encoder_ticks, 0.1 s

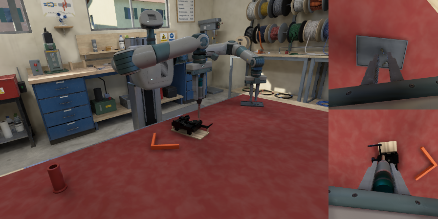R joints 96 23 -82 99 -83 100 -103, 584 -62 202, -1 0 -100, 0 -100 0, 34. L joints 105 73 -118 102 -88 76 166, 528 522 39, 0 0 -100, 66 75 0, 22. Torso joints 603. Base. Camera 1245 -705 481, -79 51 -35, 57 82 -7
3135,2311,1121,3175,1105,3183,876,34,3244,2882,705,3205,1043,2909,3931,22,603,0,0,2048

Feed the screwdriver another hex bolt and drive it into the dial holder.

3136,2311,1121,3175,1106,3184,877,0,3244,2882,705,3206,1043,2909,3930,22,603,0,0,2048
